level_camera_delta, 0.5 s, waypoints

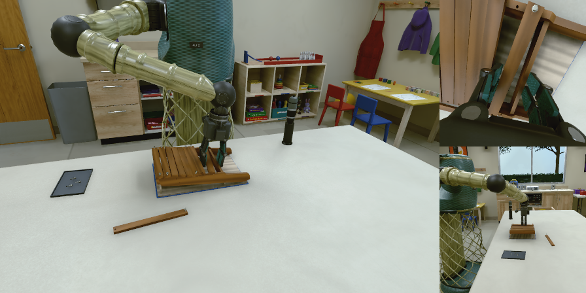R -20 459 817, -14 99 -4, 95 15 27, 49. Base. Camera 517, 1 45 89, 100 -2 0

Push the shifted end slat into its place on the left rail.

R503500501500499500491 B500500500
